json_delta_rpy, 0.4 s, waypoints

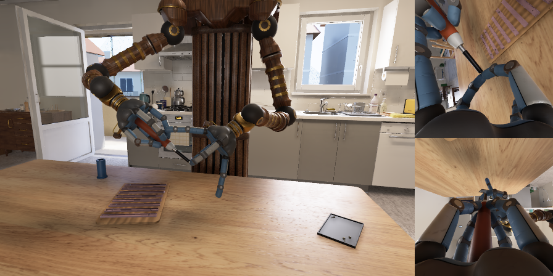R 636 -81 243, 5 79 -61, -65 49 58, 22, tips 0 -20 179, 21 -1 178, 1 21 177, -20 2 177. L 638 23 164, 47 -68 -57, -88 -36 -30, 0, tips 0 8 163, 139 0 163, 0 -7 162, -139 0 164. Base. Camera 1362 241 408, -96 -21 -20, -22 98 1

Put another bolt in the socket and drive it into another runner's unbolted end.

{"right": {"position": {"x": -0.1, "y": -0.1, "z": 0.8}, "rotation": {"roll": 0.0, "pitch": 0.1, "yaw": 0.1}, "grip": 0.03, "thumb": {"thumb_x": 1.0, "thumb_y": 29.0, "thumb_z": -19.0}, "index": {"index_x": -41.9, "index_y": 1.0, "index_z": -31.9}, "middle": {"middle_x": -1.9, "middle_y": -39.0, "middle_z": -29.0}, "ring": {"ring_x": 37.7, "ring_y": -0.8, "ring_z": -27.8}}, "left": {"position": {"x": -0.2, "y": -2.9, "z": 2.1}, "rotation": {"roll": 0.0, "pitch": 0.0, "yaw": -0.1}, "thumb": {"thumb_x": 0.0, "thumb_y": -0.4, "thumb_z": -0.1}, "index": {"index_x": 1.5, "index_y": 0.0, "index_z": -1.4}, "middle": {"middle_x": 0.0, "middle_y": 1.0, "middle_z": -0.6}, "ring": {"ring_x": -1.3, "ring_y": 0.0, "ring_z": -1.5}}, "base": {"forward": -0.1, "left": 0.0, "turn_left": 0.0}}
